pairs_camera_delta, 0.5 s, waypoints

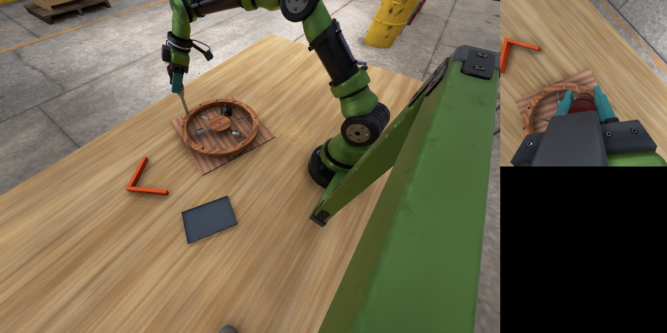R -261 -284 624, -39 61 69, -34 -79 51, 39. Camera 534, 0 -55 -83

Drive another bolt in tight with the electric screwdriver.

position x=+0 y=+6 z=+8 rotation rx=+0.0 ry=+0.1 rz=-0.1 grip=-10
